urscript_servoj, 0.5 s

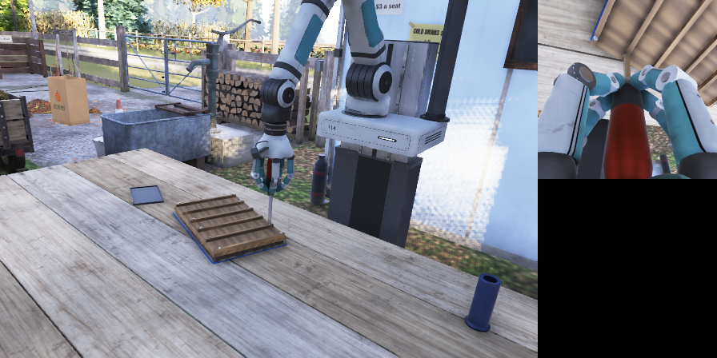R joints 8 21 130 -2 30 127, 449 -56 912, -1 -1 -100, -68 -73 1, 18, tips 0 -18 145, 17 -6 145, 10 14 145, -10 13 145, -16 -6 145. Torso joints 716. Base. Camera 1223 552 1293, -73 -59 -34, -64 77 5
servoj([0.1346, 0.3689, 2.2646, -0.0295, 0.5153, 2.2110])
rq_move(225)
set_thumb([0.000, -0.018, 0.145])
set_index([0.017, -0.006, 0.145])
set_middle([0.010, 0.014, 0.145])
set_ring([-0.010, 0.013, 0.145])
set_little([-0.016, -0.006, 0.145])
set_torso([0.716])
set_base([0.000, 0.000, 0.0000])

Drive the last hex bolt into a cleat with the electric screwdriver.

servoj([0.1358, 0.3794, 2.2700, -0.0285, 0.4970, 2.2098])
rq_move(249)
set_thumb([0.003, 0.005, 0.129])
set_index([-0.015, 0.001, 0.120])
set_middle([-0.006, -0.008, 0.126])
set_ring([0.006, -0.011, 0.123])
set_little([0.010, 0.001, 0.128])
